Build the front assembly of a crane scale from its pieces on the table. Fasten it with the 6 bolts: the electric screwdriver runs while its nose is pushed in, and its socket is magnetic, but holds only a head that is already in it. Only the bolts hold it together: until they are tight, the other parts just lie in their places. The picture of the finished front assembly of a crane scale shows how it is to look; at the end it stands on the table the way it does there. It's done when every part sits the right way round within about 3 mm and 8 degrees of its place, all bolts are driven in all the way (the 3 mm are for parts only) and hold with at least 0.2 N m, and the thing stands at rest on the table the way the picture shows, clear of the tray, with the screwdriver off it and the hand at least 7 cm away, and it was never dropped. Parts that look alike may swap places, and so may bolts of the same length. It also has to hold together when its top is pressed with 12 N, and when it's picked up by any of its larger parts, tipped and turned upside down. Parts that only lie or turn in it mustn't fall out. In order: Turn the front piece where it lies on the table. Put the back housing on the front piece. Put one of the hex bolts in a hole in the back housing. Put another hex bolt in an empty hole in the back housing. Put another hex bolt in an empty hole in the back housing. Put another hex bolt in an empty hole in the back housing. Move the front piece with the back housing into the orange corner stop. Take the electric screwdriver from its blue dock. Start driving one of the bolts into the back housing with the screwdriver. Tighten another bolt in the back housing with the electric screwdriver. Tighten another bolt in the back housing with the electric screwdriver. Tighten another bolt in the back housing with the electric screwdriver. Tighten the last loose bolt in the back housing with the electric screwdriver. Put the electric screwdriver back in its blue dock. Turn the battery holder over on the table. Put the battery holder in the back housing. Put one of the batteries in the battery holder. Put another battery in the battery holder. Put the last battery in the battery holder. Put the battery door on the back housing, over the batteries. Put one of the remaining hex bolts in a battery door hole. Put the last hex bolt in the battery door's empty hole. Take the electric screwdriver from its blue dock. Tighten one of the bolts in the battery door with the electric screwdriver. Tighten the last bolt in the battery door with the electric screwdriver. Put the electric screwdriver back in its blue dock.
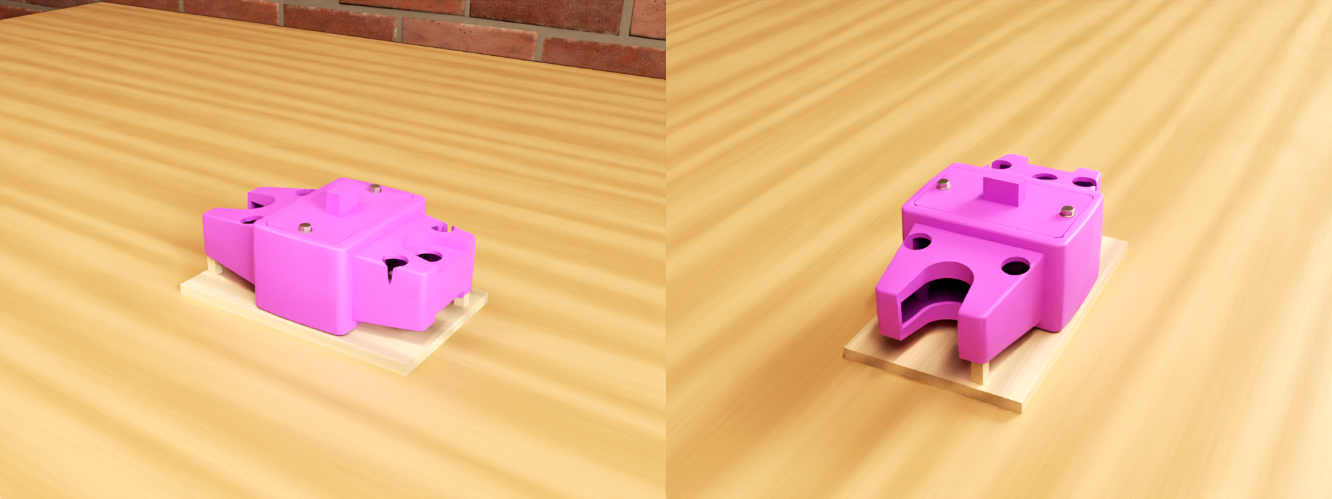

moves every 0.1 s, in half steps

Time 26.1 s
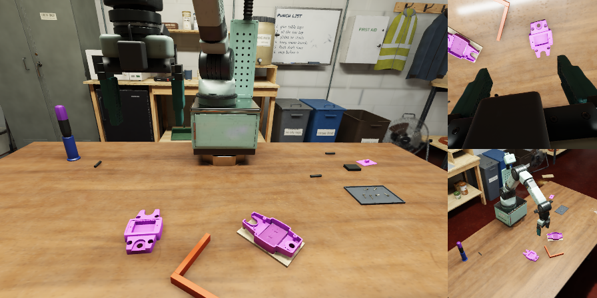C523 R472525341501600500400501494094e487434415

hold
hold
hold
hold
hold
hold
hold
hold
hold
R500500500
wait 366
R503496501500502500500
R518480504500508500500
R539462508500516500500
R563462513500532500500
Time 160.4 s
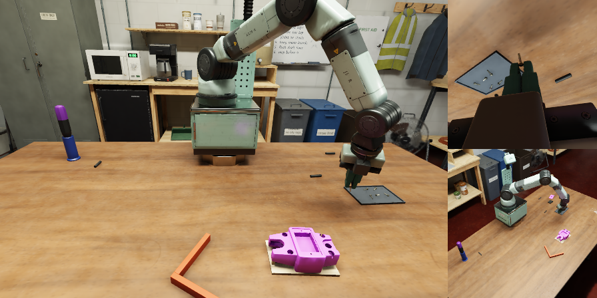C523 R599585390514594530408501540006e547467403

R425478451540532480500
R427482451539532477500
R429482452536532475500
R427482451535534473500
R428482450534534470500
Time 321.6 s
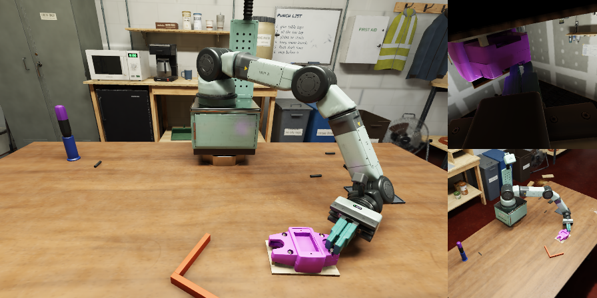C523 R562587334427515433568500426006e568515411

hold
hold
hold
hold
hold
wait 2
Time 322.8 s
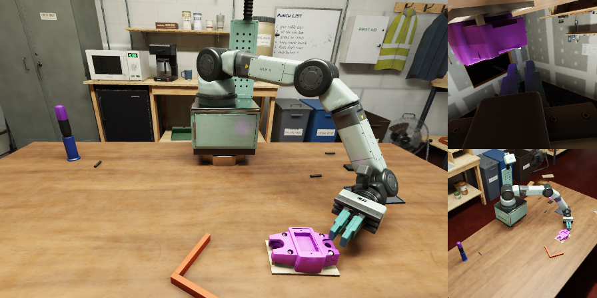C523 R565582336427515433568500427019e569511412

R537476534
R530486526
hold
hold
hold
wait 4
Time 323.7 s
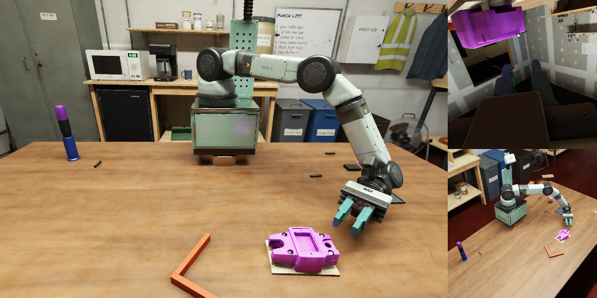C523 R570579341427515433568500426026e571509415

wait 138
R500496500501502497500
R498480501509510491500
R493466498516520480500
R488466496523530467500
R484480497528538459500
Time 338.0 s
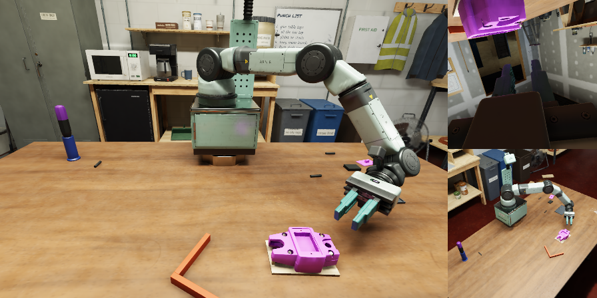C523 R568574340423532445558499418026e568500410

R480490492528542453500
R481498487525544449500
R483504487520542447500
R488512489516540446500
R490518489511542446500
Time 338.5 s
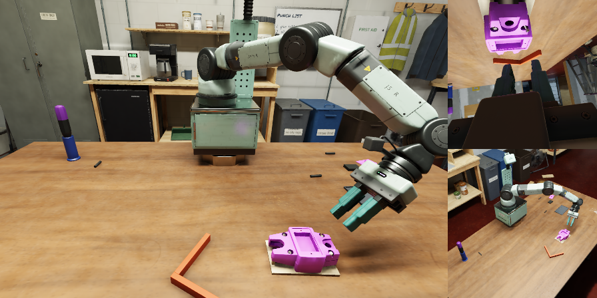C523 R565574338434574484523500403026e552491397

R492526488509544444500
R497528491504542444500
R499530492500542443500
R506534492494542443500e411466468
R509538489490540446500
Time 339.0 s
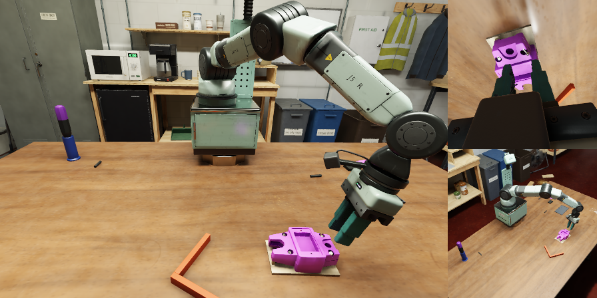C523 R564581335477597504484500401026e532484387

R508540493490532457500
R506536498492522471500
R502522499497512484500
hold
hold
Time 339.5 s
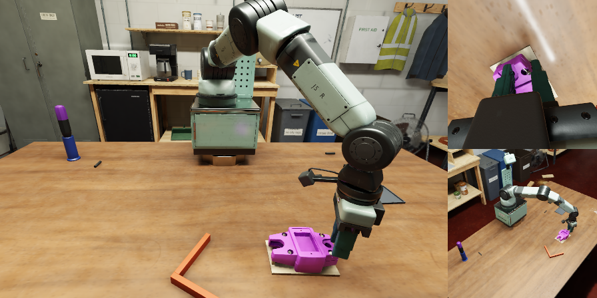C523 R565588334501600501467501406026e522482385

hold
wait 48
R499500498500500500486
R497502497
R494504496
R492504496
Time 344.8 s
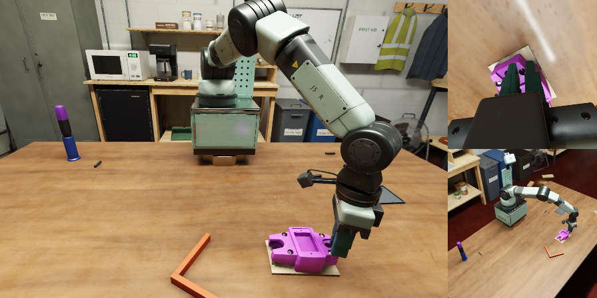C523 R565588333501600501467501406012e521483384

R492504496
R495506497
R497508499
R498506501
R500506500
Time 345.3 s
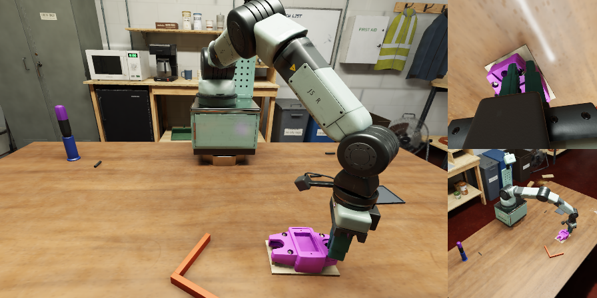C523 R564590333501600501467501406012e521484384

R500506500
hold
R501502502
R501500504
R501498504
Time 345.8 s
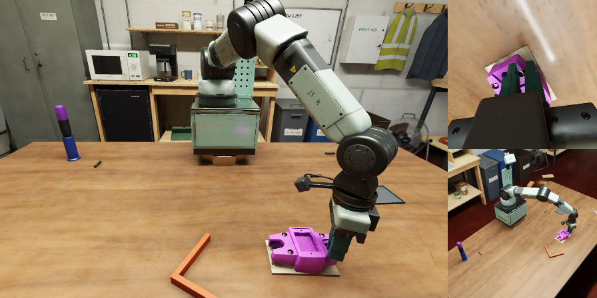C523 R564590333501600501467501406012e521484384

R501496502
R501496502
R503498503
R503498503
R501498502
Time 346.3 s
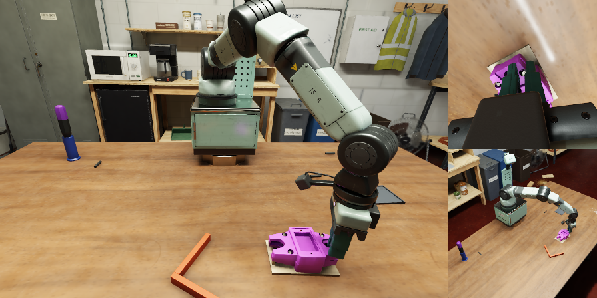C523 R564590334501600500467501406012e521483384

hold
hold
hold
hold
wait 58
R494494502500496500540
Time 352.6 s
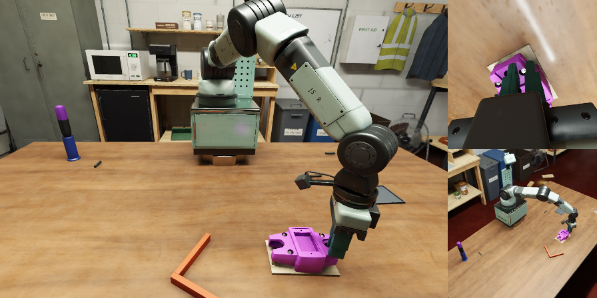C523 R564590334501600501467501406012e521483384

R482480508500490500540
R468470513500480500540
R456472519500462500540
R451484523500454500540
R455500523500464500540
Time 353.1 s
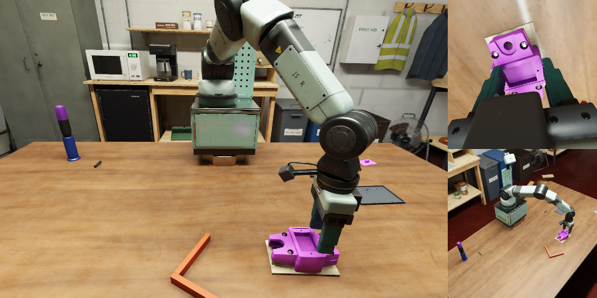C523 R555584338501600500491500400062e513475385

R467506520500476500532
R484506510
hold
R500500500500500500500
hold
hold
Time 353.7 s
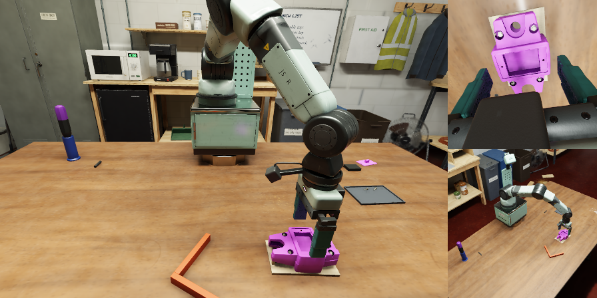C523 R551585340501600500501500400094e509473385

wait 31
R500504500
R499524498
R501546497
R502548499
R500536500
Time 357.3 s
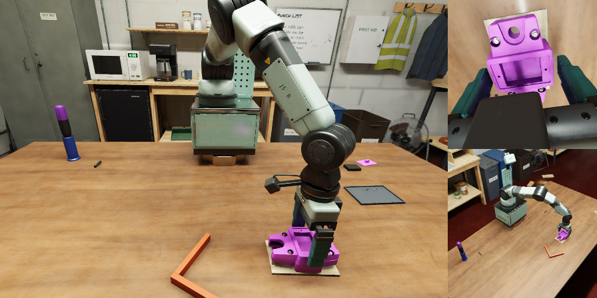C523 R551592340501600500501500400094e511478384

R497522499
R497512499
hold
hold
R500500500500500500483
hold
